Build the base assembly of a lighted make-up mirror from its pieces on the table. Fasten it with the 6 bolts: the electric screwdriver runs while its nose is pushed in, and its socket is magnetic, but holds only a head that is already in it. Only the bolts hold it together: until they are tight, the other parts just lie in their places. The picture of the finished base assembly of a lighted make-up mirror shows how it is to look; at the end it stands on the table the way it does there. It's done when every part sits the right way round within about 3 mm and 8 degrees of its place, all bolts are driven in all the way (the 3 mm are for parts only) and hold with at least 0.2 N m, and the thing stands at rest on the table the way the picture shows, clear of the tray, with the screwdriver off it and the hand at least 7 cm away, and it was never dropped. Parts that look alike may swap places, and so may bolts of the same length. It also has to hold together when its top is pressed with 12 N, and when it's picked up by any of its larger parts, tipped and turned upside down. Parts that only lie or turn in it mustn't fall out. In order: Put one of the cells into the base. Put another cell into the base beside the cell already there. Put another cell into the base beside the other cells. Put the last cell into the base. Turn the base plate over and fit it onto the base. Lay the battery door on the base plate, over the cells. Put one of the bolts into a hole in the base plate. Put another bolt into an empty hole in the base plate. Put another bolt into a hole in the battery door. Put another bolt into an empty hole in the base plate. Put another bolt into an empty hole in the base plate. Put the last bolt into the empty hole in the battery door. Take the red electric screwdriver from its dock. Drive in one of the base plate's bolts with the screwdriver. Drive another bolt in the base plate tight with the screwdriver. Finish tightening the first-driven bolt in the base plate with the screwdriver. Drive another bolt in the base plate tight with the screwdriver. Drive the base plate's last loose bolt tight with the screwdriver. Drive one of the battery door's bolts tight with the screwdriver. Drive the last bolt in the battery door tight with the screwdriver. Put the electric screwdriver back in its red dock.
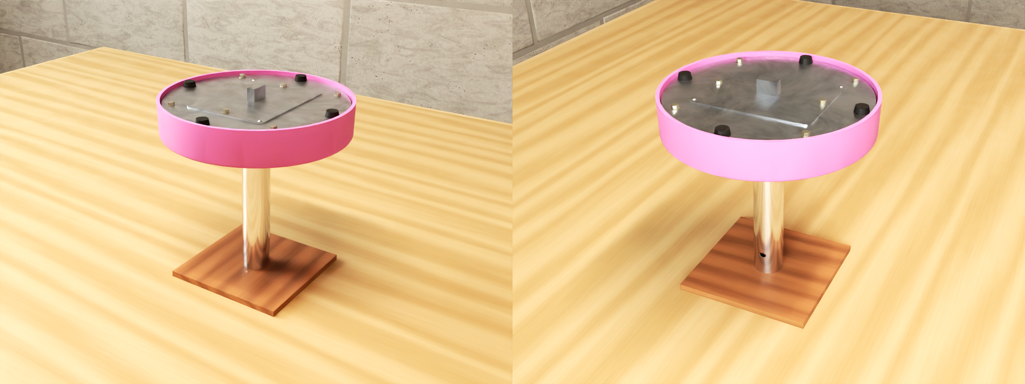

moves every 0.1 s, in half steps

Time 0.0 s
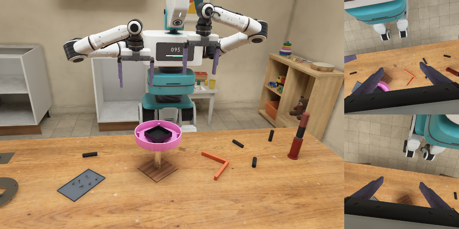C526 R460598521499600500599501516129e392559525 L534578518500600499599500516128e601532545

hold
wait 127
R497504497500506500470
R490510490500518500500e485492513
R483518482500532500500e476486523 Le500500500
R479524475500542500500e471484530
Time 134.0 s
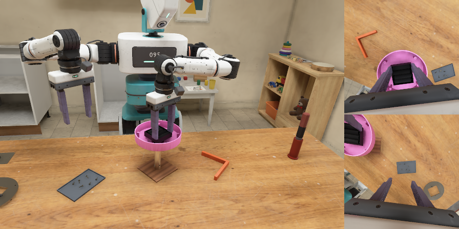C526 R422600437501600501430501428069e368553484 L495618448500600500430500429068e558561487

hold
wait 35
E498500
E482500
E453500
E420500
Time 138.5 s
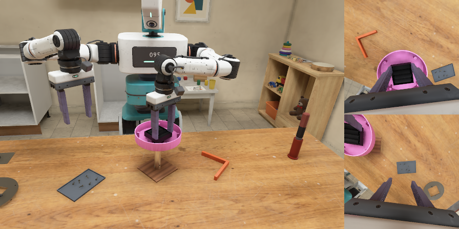C526 R422600437501600501430501428069e368553484 L495618448500600500430500429067e558561487

hold
hold
hold
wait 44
R496504498500498500472 L502500502
R481512494500496502500 L502484502
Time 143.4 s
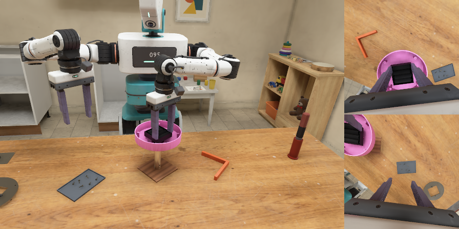C526 R421600437501600501431501428069e368554484 L495618448500600501430500429068e558561487

R463522487500492504500 L508464503
R444534479503488506500 L525450508
R429544474503484508500 L546450516
R423548471501484510500 L566464520e560476525
R419550471501482510500 L582478525e575470534
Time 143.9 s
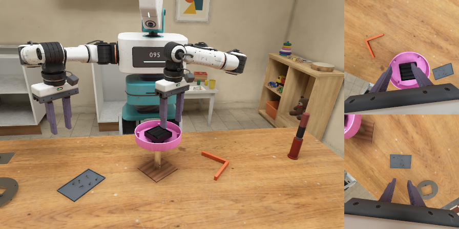C526 R406610431495600502440499420041e364557486 L505608451499600500430500429068e566556491

R419550471503482510500 L587484529
R421550469503482510500 L587488531
R421552469503482510500 L589490530
R421550469503482510500 L589484528e565494551
R421550469503482510500 L587482529
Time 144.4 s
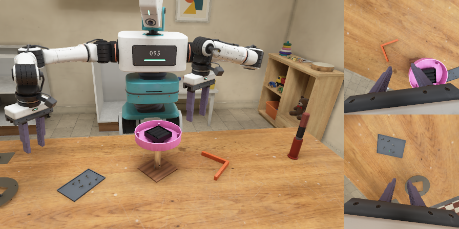C526 R383624423486599505454498411041e363561488 L529604459499600500430499429068e587554503

R421550469503482510500 L585482529e555478559
R419550469503482510500 L583486527
R417550471505482510500 L572488524
R419550469505482510500 L552492518
R423550467503482510500 L531496511
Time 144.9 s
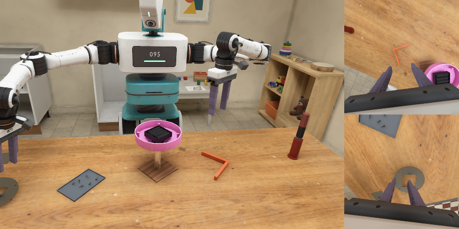C526 R361637414477597507470500404041e366566484 L549600466499600500430500429068e600552517

R425550468503484510500 L514498505
R431550472505486510500 L504500502
R452552480503488506500
R475552486500492504500
R489546493
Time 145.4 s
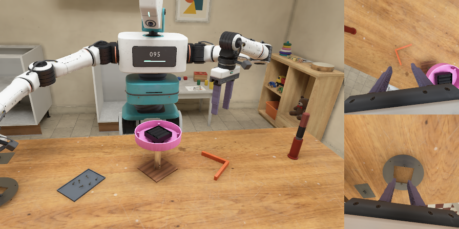C526 R345651409471595507482502402041e377573477 L551600466500600501430500429068e600552518

R498534496
R500516498
hold
R502500498
hold
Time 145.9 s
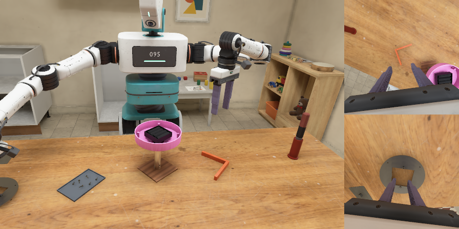C526 R345656408470595507482501402041e379576476 L551600466500600501430500429068e600552518

hold
hold
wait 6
R500504500
R504516502
R506526501500498500500
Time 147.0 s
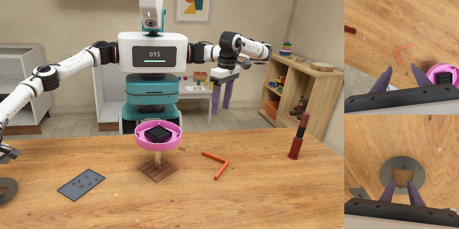C526 R346658408470595507482501402041e380576475 L551600466500600501430500429068e600552518

R500526502
R496522502500500500536
R496512500500500500500
R498506498
hold
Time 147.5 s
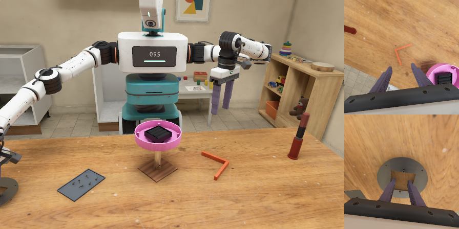C526 R345662408470595507483502401054e382579475 L551600466500600501430500429068e600552518

hold
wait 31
L500500500500500500474
R500486502 L492498501499500506500
R500466502 L478496500497500516500
R502442500 L470494503496502522500e512504517
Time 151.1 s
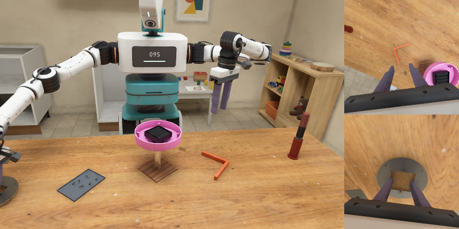C526 R345660409470595507483502401059e379577476 L548599466494600500430496429042e601553519

R508426503500500498500 L468492505494502525500
R525424510501500492500 L466490503494502527500
R544428518503502486500 L462490503494502529500
R565440526504502480500 L462492503494502529500
R579450535506502475500e472472523 L464492503494500529500
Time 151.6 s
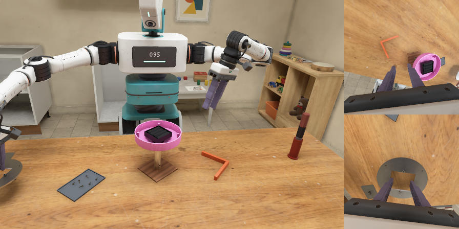C526 R354642412480598509483505402059e370568481 L539597467470595495432475431042e605556525

R588456538508504471500 L462490501494500529500e514516523
R590458540507504469500e478484520 L464490503494502529500
R588460540508502471500 L464490503494502529500e512526521
R590456540508502471500 L464486501492502529500
R592460542509502469500 L464492503494502529500
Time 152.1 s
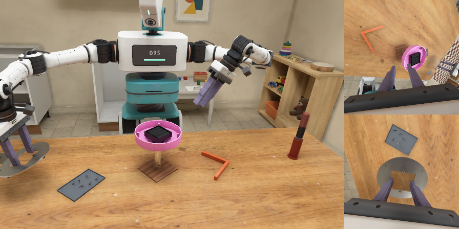C526 R377632423506599515483516403059e363565487 L528594467446583491441454434042e608561530

R592454538507502469500e485490513 L464486501494502529500
R592456538507502469500 L464486503494502529500
R592454538507504469500 L466486503492500529500
R592454538509504469500 L466486503492500529500
R590454538509502469500 L466488503494502529500
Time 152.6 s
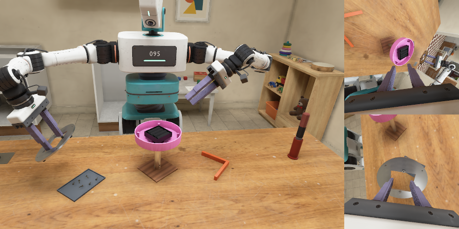C526 R402621434533592521486527405059e359564491 L519590468425565487455436438042e610566536

R592454538507502469500 L464488503494502529500e505514516
R592452538507502469500e491500511 L464486503492502529500
R590450538509502469500 L466484503492500529500
R590448536509502469500 L466484503494500529500
R590452536509502469500 L468486503494502529500
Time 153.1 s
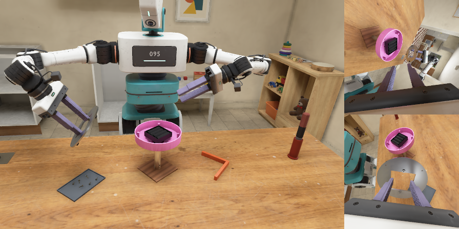C526 R425609444556578527493537407059e357565494 L509587468411542485473423442042e611571539

R590452538507504469500 L468484503492502529500
R590450538507504469500 L468486503492500529500
R588450538509502469500 L468484505492500529500
R588450536509502467500 L466484503494500527500
R588448538509502467500e500504502 L462486501494500527500e485552491
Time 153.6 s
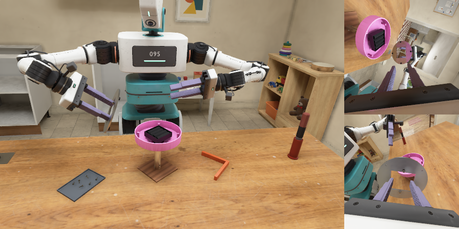C526 R449597455575558530502544410059e356568495 L500582469403517483494415448042e610579540

R586446537509502469500 L458486500494500523500
R585446535509502469500 L458488500496500518500e477556484
R579450533509502469500 L460492498497500512500
R573454530508502473500 L461496495499500508500e474542480
R560460525506502477500 L463498495498500504500
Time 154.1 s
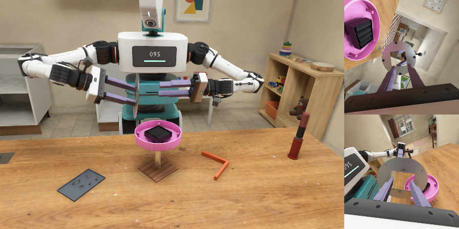C526 R471585465588535533512549414059e358570494 L488580468401501484507413451042e603593535

R550468520506502479500 L469500495
R531478511505502486500 L480500498
hold
hold
hold
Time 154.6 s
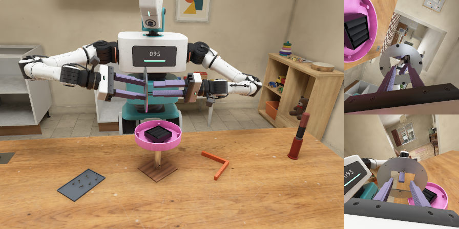C526 R478581467591526532516550415059e359572493 L484580467401500483508413451042e601595532

L500500500
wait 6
L496500500500500502500
L486502501
L478504500
L474502498498502502500
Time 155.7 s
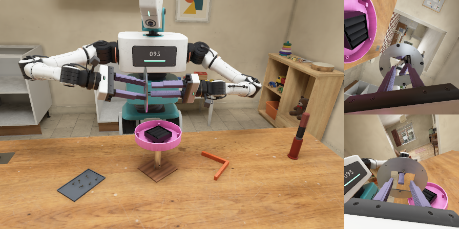C526 R478581467591526532516550415059e359572493 L481580467401499483509413451042e600596530

L476500498
L480500498500500500500
L484500497500498500534
hold
L496500500500500500500
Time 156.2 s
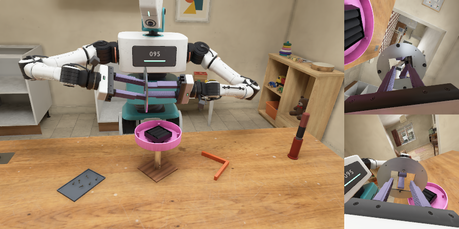C526 R478581467591526532516550415059e359572493 L476580467401498483510413452042e597597527

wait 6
R500496500500500498490
R500496500500500498490
R500496500500500498490
hold
hold
hold
